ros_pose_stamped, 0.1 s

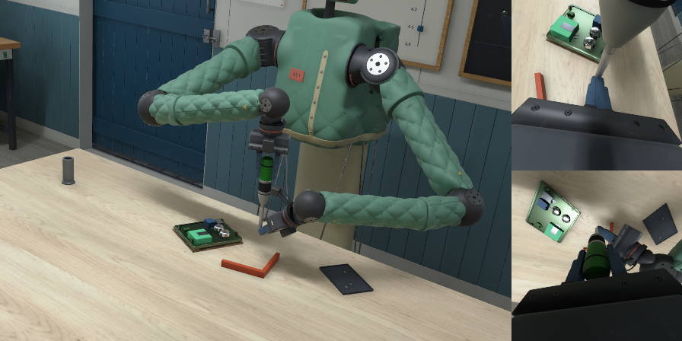R 642 175 260, 1 0 -100, -46 89 0, 36. L 645 189 84, -13 -74 -66, -98 20 -3, 0. Base. Camera 2083 1066 898, -79 -51 -35, -57 82 9
right_pose: {position: {x: 0.6416, y: 0.1751, z: 0.2600}, orientation: {x: -0.236, y: 0.972, z: -0.001, w: 0.003}}
right_gripper: {position: 0.0362}
left_pose: {position: {x: 0.6448, y: 0.1888, z: 0.0843}, orientation: {x: 0.573, y: -0.709, z: 0.270, w: 0.309}}
left_gripper: {position: 0.0000}
base: {forward: 0.0000, left: 0.0000, turn_left: 0.000}

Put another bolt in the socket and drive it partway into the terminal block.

right_pose: {position: {x: 0.6410, y: 0.1757, z: 0.2605}, orientation: {x: -0.237, y: 0.972, z: 0.003, w: 0.003}}
right_gripper: {position: 0.0261}
left_pose: {position: {x: 0.6451, y: 0.1884, z: 0.0850}, orientation: {x: 0.572, y: -0.709, z: 0.272, w: 0.310}}
